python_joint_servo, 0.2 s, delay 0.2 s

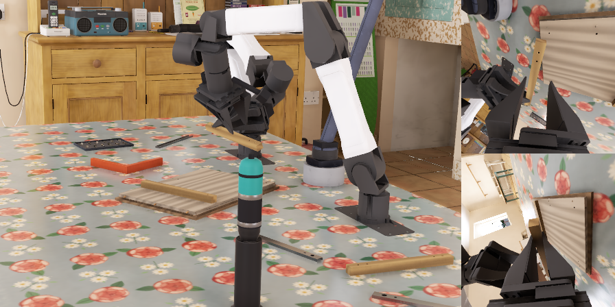R joints 87 -45 159 20 143 -51, 226 -139 122, 82 39 -42, -39 -17 -91, 14. L joints 51 22 73 79 61 -22, 228 -13 152, -33 -37 -87, 89 19 -41, 40. Camera 938 1542 473, -40 -89 -22, -92 40 2
right.servo_j([1.515, -0.778, 2.776, 0.349, 2.495, -0.893])
right.gripper.move(0.014)
left.servo_j([0.886, 0.385, 1.283, 1.385, 1.066, -0.390])
left.gripper.move(0.040)

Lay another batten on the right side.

right.gripper.move(0.004)
left.servo_j([0.930, 0.366, 1.391, 1.281, 1.064, -0.339])
left.gripper.move(0.031)
